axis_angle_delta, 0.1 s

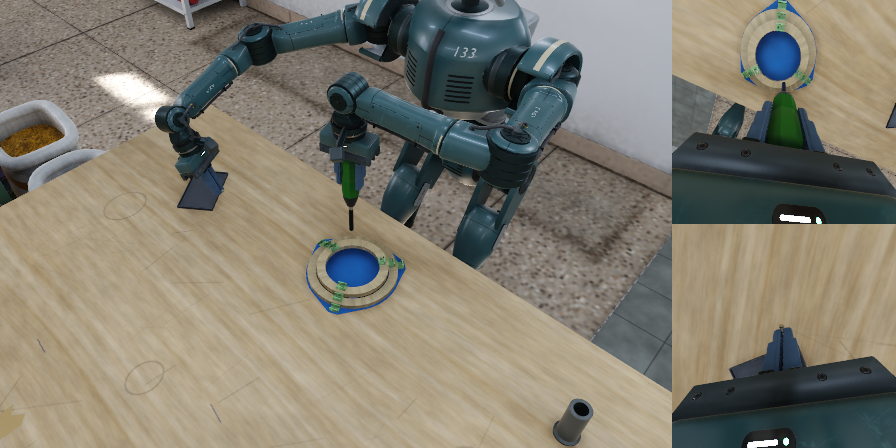R 531 -342 831, -15 34 -93, 90 43 1, 2. L 419 14 997, 0 0 -100, 26 -96 0, 33. Base. Camera 1043 619 1759, -48 -51 -72, -70 71 -3

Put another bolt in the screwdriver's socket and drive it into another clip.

right position: -2.3 5.8 0.2; rotation: 0.90 0.41 -0.17 13.9; gripper: 0.0
left position: 0.9 -3.5 0.5; rotation: -0.53 -0.85 -0.05 0.3; gripper: 0.0
